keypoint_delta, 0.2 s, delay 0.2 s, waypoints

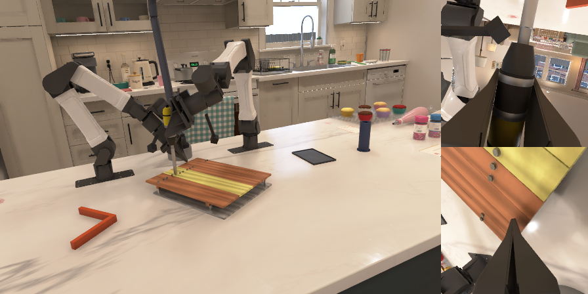R -149 359 1013, 66 75 -2, -75 66 0, 0. L -173 234 908, -92 39 -5, 6 0 -100, 32. Camera 412, -2 30 95, 100 7 0

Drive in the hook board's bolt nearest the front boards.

R499501499501498502501498502 L500502501498499509499498489
